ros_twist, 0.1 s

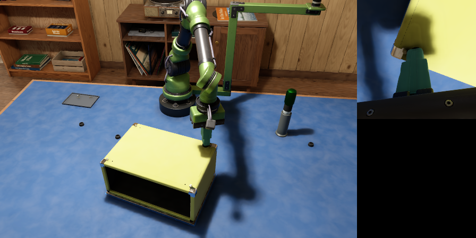R 410 148 170, 0 0 -100, 33 -94 0, 0. Camera 1140 166 814, -78 -11 -61, -13 99 -1

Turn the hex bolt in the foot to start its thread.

twist: {linear: {x: 0.000, y: 0.000, z: 0.000}, angular: {x: 0.00, y: 0.00, z: 0.00}}
gripper: {position: 0.000}
